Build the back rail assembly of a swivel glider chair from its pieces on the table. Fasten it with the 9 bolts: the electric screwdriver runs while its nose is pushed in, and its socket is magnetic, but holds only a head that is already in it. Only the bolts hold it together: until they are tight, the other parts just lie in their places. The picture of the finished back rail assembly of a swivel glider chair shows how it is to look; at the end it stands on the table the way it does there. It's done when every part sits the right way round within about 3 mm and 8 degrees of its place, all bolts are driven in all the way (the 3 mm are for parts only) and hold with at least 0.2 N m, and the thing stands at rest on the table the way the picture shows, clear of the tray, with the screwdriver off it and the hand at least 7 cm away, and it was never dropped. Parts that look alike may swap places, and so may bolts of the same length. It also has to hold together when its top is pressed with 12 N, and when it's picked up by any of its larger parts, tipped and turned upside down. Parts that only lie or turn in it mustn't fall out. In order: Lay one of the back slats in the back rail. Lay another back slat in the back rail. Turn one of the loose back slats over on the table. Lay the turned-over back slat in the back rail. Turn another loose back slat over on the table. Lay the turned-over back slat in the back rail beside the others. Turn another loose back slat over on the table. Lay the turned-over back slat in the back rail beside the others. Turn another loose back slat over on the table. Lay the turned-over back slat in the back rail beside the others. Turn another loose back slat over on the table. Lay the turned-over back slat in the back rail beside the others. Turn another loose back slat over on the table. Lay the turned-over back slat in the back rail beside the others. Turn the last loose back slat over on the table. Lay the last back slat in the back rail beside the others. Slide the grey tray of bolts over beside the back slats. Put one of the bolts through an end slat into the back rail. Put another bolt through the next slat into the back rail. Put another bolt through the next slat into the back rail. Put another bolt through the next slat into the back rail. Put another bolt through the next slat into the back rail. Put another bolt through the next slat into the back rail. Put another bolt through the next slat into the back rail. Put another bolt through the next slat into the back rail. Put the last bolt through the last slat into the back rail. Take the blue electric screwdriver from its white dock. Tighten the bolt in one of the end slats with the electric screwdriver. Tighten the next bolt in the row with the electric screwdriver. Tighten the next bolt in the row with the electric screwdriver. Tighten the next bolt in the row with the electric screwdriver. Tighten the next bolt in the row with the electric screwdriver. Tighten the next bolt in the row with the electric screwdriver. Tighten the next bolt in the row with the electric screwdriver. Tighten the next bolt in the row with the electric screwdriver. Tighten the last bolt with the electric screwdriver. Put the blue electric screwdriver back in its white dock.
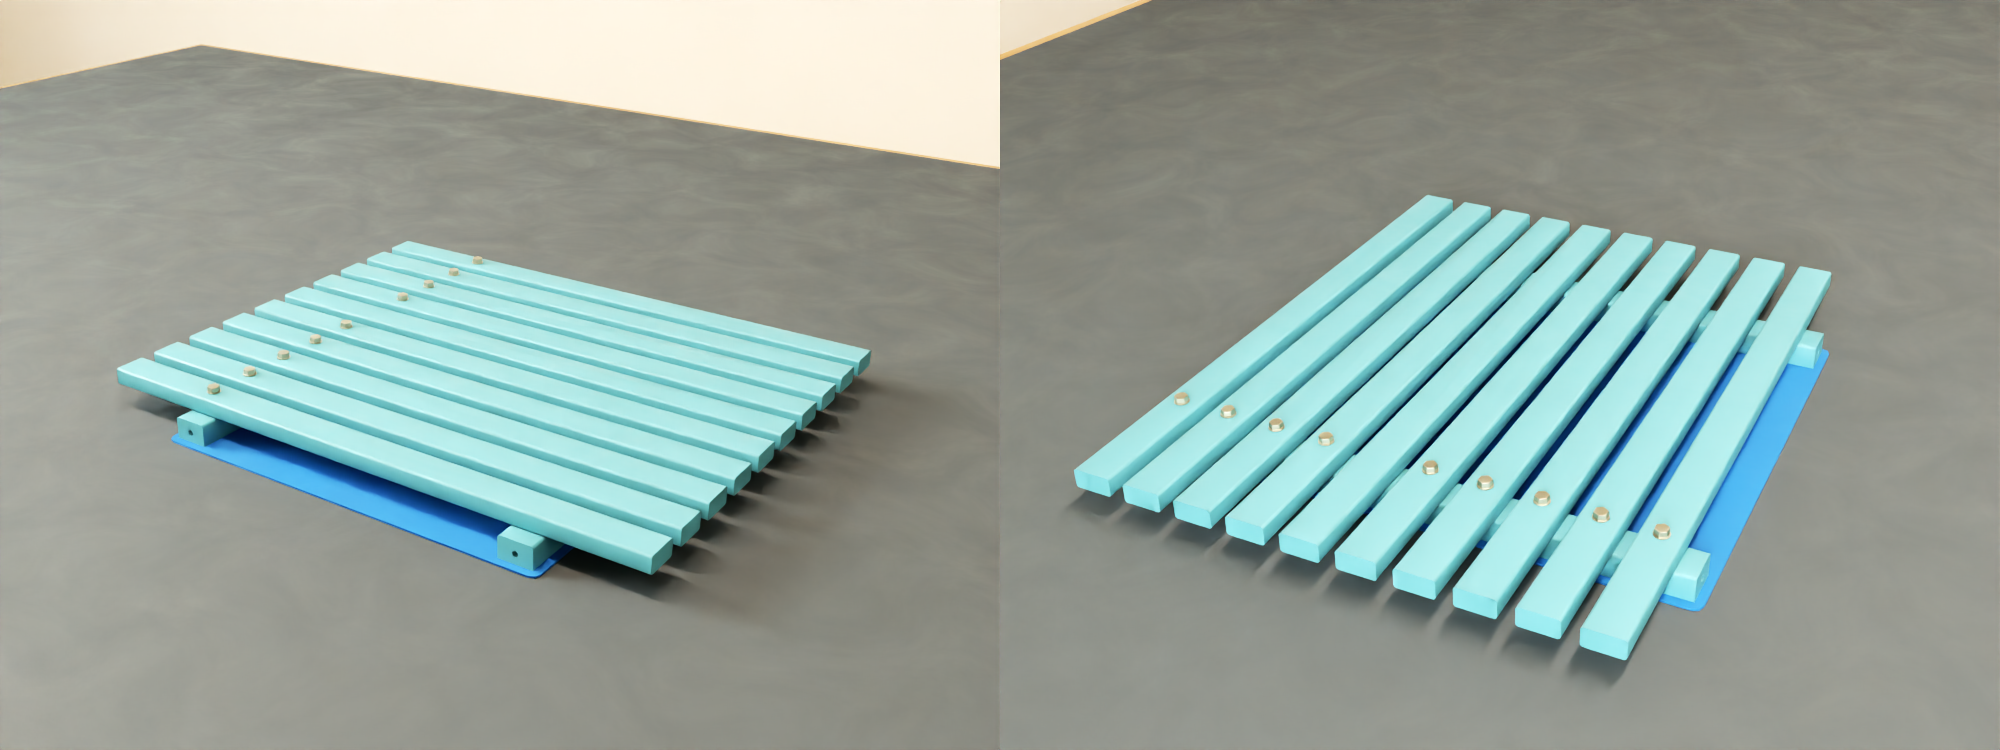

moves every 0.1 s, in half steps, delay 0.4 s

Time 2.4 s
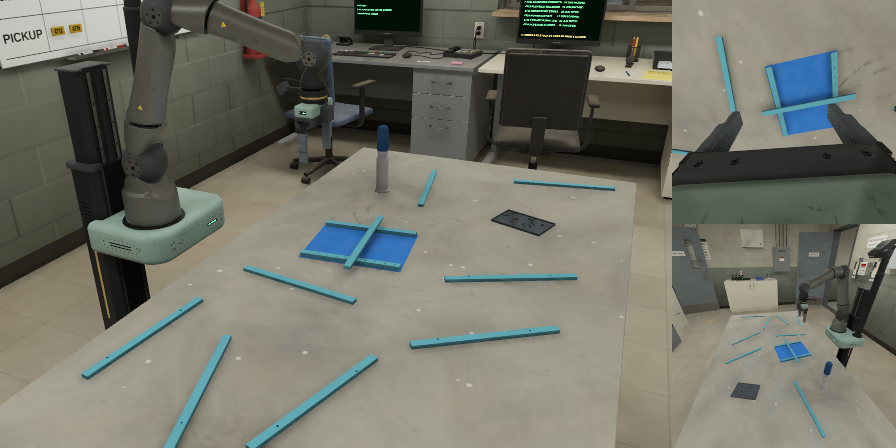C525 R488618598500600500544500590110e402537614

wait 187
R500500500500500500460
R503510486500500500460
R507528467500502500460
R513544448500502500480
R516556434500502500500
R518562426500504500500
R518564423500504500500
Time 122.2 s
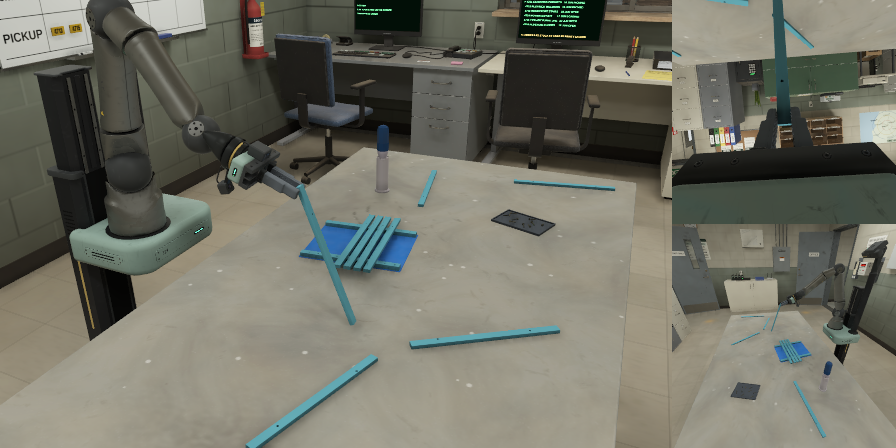C525 R483612519584539463540500592017e380535591

R423550536516500535500
R428554536516500535500
R433558533516500535500
R433562530517500537500
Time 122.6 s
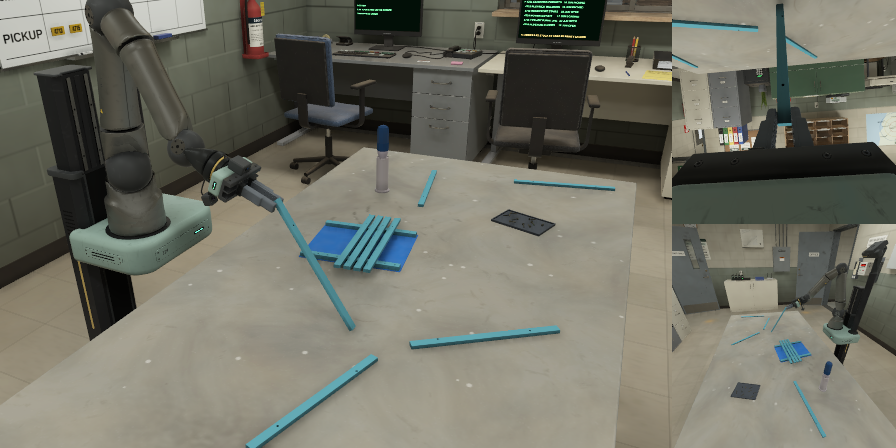C525 R469622526581543460544500590017e377533597

R441566527517500537500
R449570524518502534500
R457574522518502534500
R463576517516500535500
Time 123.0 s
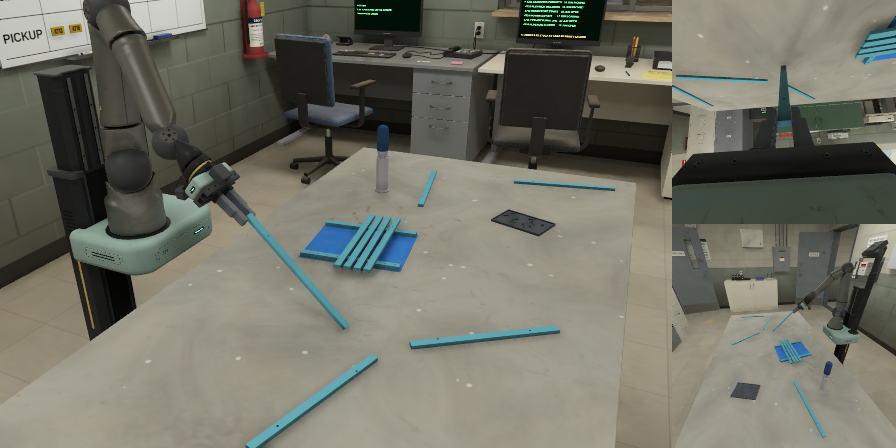C525 R453633534568566467543500590017e373533606

R468578514516500535500
R473578510516500535500
R477578508515500533500
R480576506515500533500
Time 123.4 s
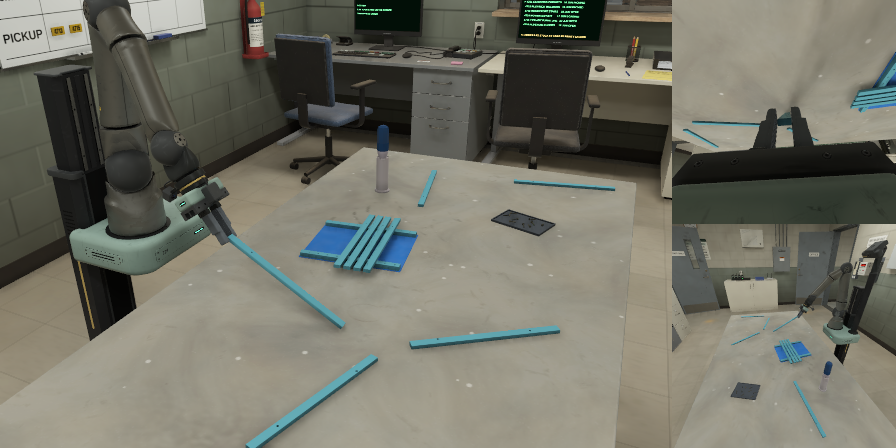C525 R441649540548585477544500590017e374533602

R484568506514500529500
R491556504511500524500
R493544504509500521500
R497536502508500519500
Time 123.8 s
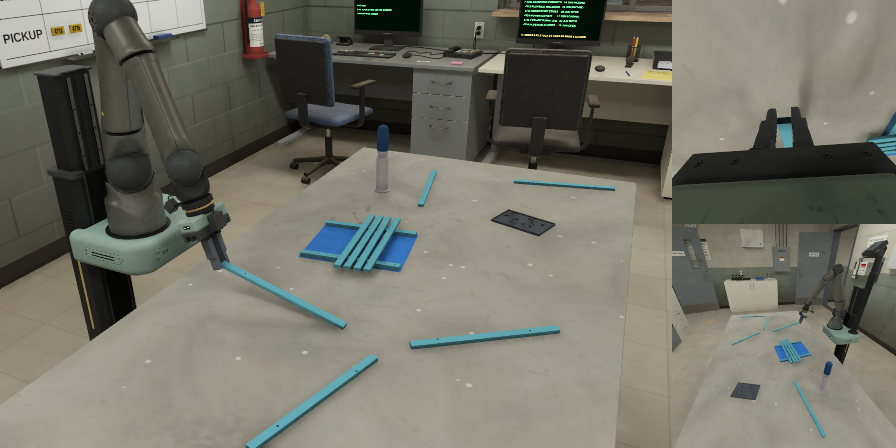C525 R435666543524596488544500590017e383536587

R497526499505500511500
R498516501503500505500
R498506501
hold
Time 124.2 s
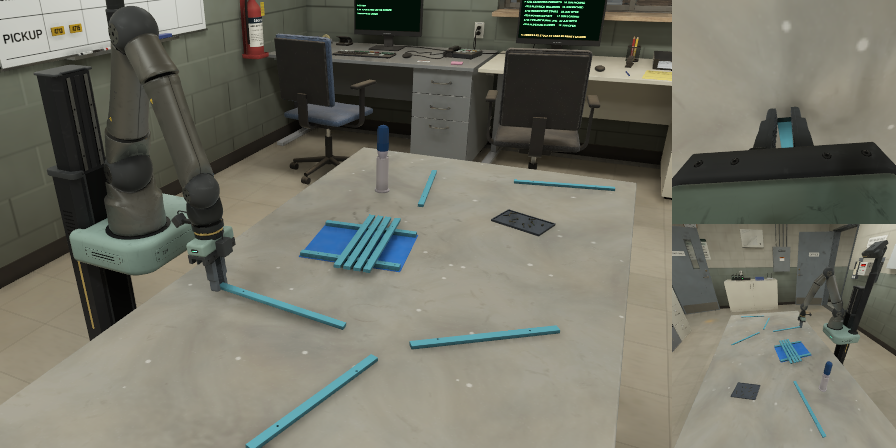C525 R433679544505600497543500590017e397542577

R500500500
hold
hold
hold
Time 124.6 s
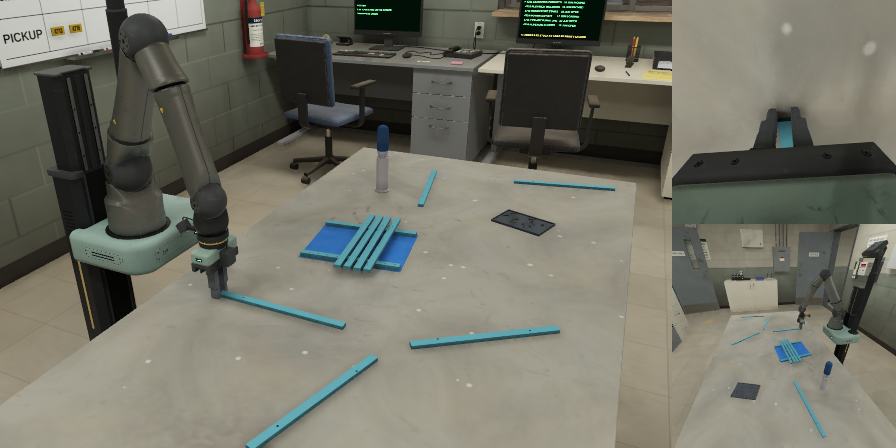C525 R433683544500600500544500590017e401545574

hold
hold
R500500500500500500533
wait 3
R502494499
R503476498
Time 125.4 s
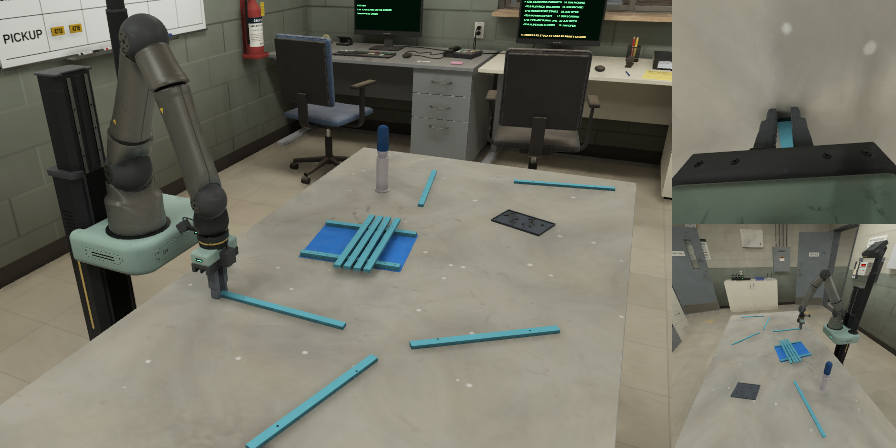C525 R433683544500600500544500590031e402545574

R513460494
R542458480
R569464466
R578472462
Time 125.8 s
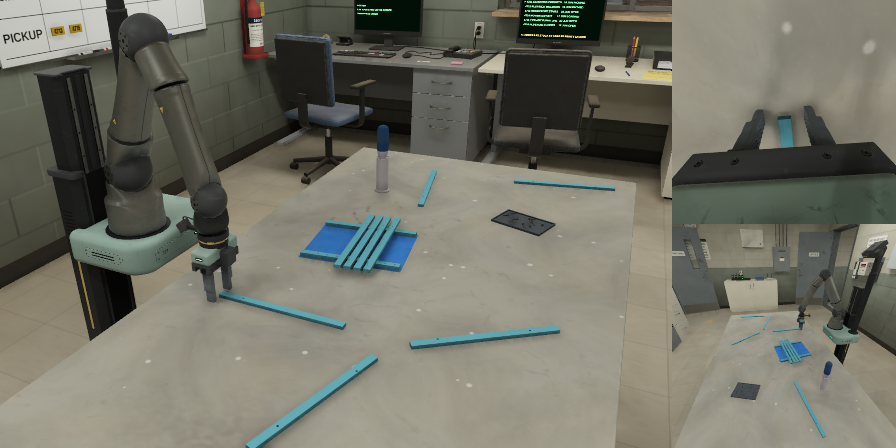C525 R433682544500600500544500590050e401545574

R574476463
R558482471e517514482
R540486481
R519492490
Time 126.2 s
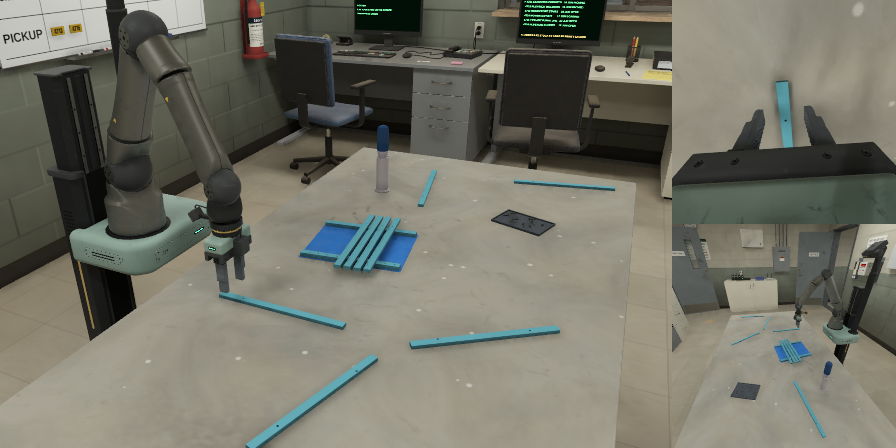C525 R444673538500600500544500590050e401543577

hold
hold
hold
hold
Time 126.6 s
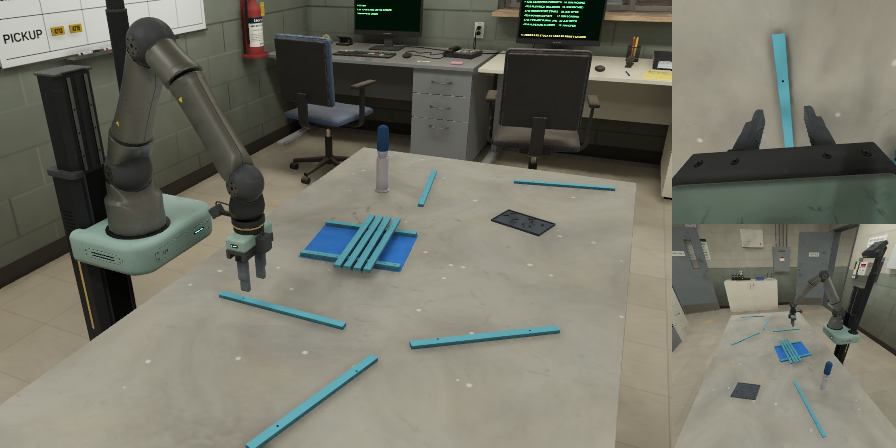C525 R455669533500600500544500590050e405547574

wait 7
R498506501
R497522502
R495538503
R494546506
R496544505
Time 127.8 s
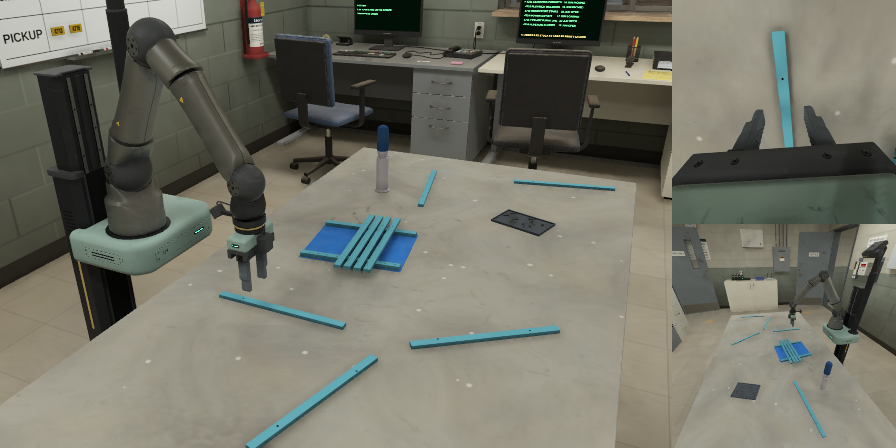C525 R455669533500600500543500590050e405547573

R497534502
R497524499
R500516500
R500510500
